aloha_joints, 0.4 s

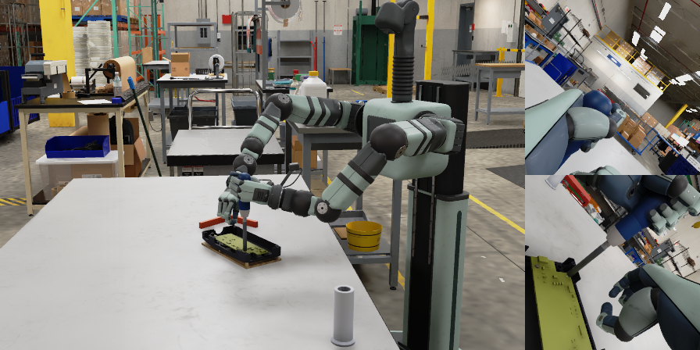R joints 104 8 46 69 3 0 -57, 660 49 85, 23 22 -95, 67 67 32, 4, tips 14 28 91, 15 51 92, 5 37 62, -8 34 56. L joints 99 24 27 78 -62 28 14, 667 77 222, 33 -93 17, -93 -35 -14, 0, tips 30 -54 86, 17 -29 64, 5 -27 62, -7 -24 58. Torso joints 642. Base. Camera 1300 1561 589, -43 -88 -22, -90 44 -1
[1.737, 0.423, 0.464, 1.362, -1.082, 0.497, 0.248, 0.00, 0.030, -0.054, 0.086, 0.017, -0.029, 0.064, 0.005, -0.027, 0.062, -0.007, -0.024, 0.058, 1.815, 0.135, 0.802, 1.201, 0.050, -0.007, -0.997, 0.05, 0.014, 0.028, 0.091, 0.015, 0.051, 0.092, 0.005, 0.037, 0.062, -0.008, 0.034, 0.056, 0.642, 0.000, 0.000, 0.000]

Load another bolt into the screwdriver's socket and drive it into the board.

[1.739, 0.420, 0.462, 1.368, -1.080, 0.500, 0.240, 0.00, 0.028, -0.063, 0.079, 0.018, -0.036, 0.042, 0.005, -0.037, 0.046, -0.009, -0.037, 0.045, 1.815, 0.135, 0.802, 1.201, 0.050, -0.007, -0.997, 0.04, 0.014, 0.028, 0.091, 0.015, 0.051, 0.092, 0.005, 0.037, 0.062, -0.008, 0.034, 0.056, 0.642, 0.000, 0.000, 0.000]
